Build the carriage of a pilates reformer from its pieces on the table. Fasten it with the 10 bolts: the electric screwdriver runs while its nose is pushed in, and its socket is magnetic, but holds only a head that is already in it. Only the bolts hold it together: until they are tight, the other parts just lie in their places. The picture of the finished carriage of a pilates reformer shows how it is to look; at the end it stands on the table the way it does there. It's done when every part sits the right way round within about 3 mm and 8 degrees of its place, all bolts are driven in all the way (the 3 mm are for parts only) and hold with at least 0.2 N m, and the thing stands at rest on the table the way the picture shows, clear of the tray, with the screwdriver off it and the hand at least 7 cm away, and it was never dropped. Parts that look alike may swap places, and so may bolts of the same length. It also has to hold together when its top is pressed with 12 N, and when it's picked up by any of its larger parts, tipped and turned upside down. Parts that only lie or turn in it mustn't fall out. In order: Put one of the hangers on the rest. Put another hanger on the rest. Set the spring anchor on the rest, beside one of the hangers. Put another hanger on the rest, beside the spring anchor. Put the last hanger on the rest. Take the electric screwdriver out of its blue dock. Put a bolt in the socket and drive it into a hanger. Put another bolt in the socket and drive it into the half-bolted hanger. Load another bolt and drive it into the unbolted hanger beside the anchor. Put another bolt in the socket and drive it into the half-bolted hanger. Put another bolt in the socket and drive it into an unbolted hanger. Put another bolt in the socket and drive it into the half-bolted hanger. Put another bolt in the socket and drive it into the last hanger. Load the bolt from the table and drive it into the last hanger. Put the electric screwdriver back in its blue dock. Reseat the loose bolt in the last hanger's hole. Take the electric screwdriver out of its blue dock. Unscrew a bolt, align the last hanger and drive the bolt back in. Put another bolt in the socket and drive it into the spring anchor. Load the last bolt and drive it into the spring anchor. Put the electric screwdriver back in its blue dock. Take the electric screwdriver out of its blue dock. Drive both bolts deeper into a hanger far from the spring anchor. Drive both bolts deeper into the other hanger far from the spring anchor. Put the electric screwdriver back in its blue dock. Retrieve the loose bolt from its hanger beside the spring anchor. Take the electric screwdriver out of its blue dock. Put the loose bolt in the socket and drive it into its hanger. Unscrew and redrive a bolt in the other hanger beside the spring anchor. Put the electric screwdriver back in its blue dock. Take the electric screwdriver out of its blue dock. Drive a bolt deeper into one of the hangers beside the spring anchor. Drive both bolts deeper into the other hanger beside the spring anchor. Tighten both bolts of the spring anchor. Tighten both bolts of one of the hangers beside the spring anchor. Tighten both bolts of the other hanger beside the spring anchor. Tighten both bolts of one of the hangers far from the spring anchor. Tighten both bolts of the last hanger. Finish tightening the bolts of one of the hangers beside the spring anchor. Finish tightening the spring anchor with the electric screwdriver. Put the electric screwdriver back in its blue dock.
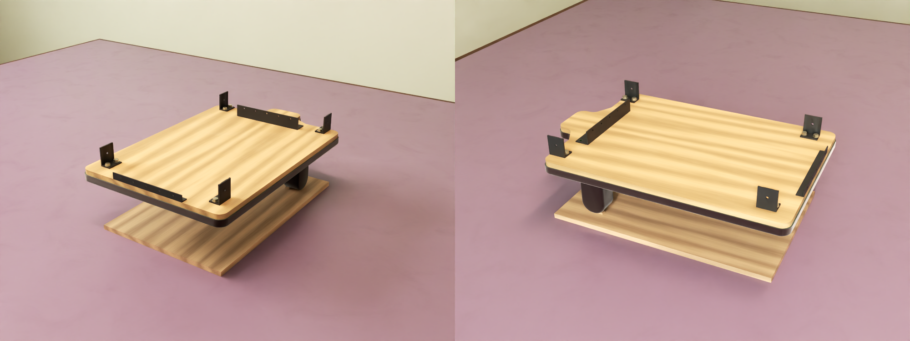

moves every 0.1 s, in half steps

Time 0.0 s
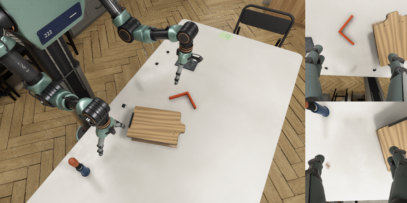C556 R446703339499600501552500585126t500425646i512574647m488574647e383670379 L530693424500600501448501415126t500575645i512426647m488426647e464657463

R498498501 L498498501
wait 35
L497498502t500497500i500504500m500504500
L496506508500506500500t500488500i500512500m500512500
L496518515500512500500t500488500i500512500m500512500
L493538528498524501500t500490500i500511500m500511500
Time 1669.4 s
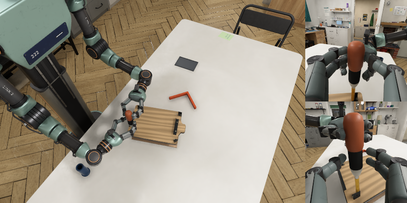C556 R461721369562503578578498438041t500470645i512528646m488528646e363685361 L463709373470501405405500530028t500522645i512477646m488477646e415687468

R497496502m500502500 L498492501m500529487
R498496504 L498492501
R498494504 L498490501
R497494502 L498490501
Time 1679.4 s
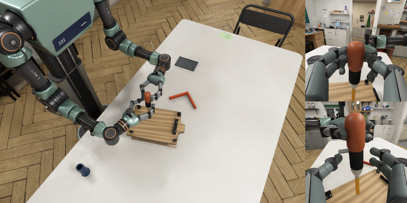C556 R484708388566504575575498434055t500463645i512535646m488535646e377687382 L487696391465500406406499535028t500522645i512477646m488477646e437687484

hold
hold
hold
hold
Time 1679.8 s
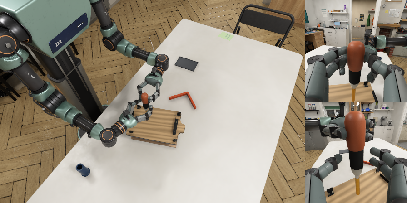C556 R481708385566503575575498434055t500463645i512535646m488535646e376687382 L483696388465501406406500535028t500522645i512477646m488477646e437687484

hold
hold
hold
hold
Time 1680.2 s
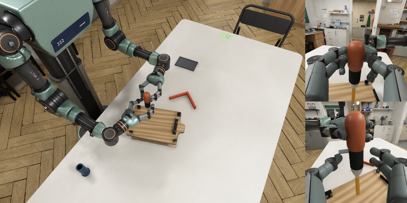C556 R483708387566504575575498434055t500463645i512535646m488535646e377687382 L485696390465501406406500535028t500522645i512477646m488477646e437687484

hold
hold
R500498503 L501498504
R494500509500496500500 L494498509500496500500
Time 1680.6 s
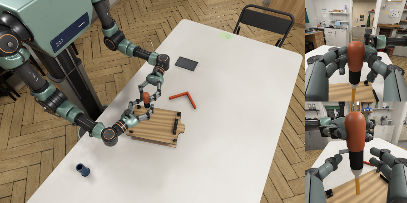C556 R482708386566503575575498434055t500463645i512535646m488535646e377687382 L484696389465501406406500535028t500522645i512477646m488477646e437687484

R486500518502492499500 L484500519502494499500
R474504532504486499500 L468504534502488499500
R464508546504482499500 L458506548502482499500
R458514561504476499500 L450512560504476499500
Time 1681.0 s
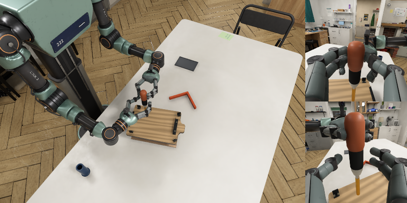C556 R478709392560502580580499440055t500463645i512535646m488535646e376688384 L480697395473503404404500527028t500522645i512477646m488477646e427689491

R457516566506474498500 L449512562504474499500
R463518557506476498500 L453512554504476499500
R471518541504480499500 L464512542502482499500
R481512524503486500500 L478512524502488499500
